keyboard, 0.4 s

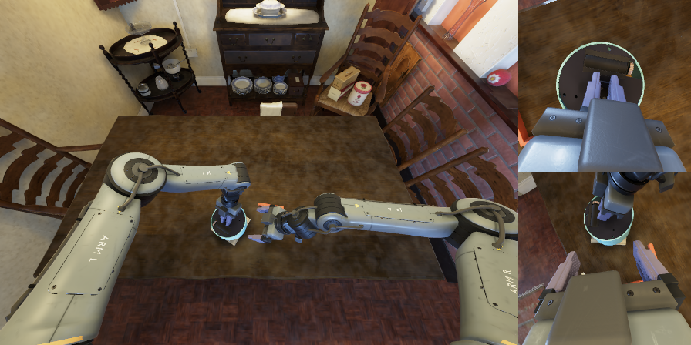R -7 651 133, -63 76 14, 28 6 96, 94. L -145 771 170, -22 89 -41, -86 2 50, 18. Base. Head 0 62. Camera 878, 0 88 47, 100 0 0

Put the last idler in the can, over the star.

L> f4 x18
